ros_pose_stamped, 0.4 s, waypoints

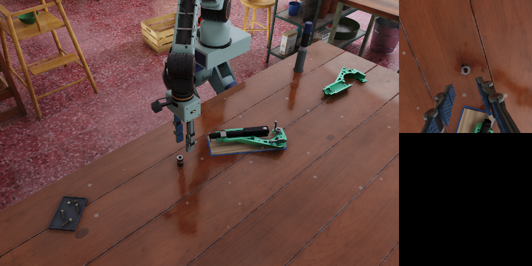R 404 -477 107, -1 1 -100, -100 4 1, 43. Base. Camera 1044 -971 880, -56 48 -68, 66 76 0
pose: {position: {x: 0.4042, y: -0.4775, z: 0.1066}, orientation: {x: 0.691, y: -0.723, z: -0.004, w: 0.000}}
gripper: {position: 0.0426}
base: {forward: 0.0000, left: 0.0000, turn_left: 0.000}

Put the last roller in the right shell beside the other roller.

pose: {position: {x: 0.3973, y: -0.4941, z: 0.0771}, orientation: {x: 0.706, y: -0.708, z: 0.001, w: 0.001}}
base: {forward: 0.0000, left: 0.0001, turn_left: 0.000}
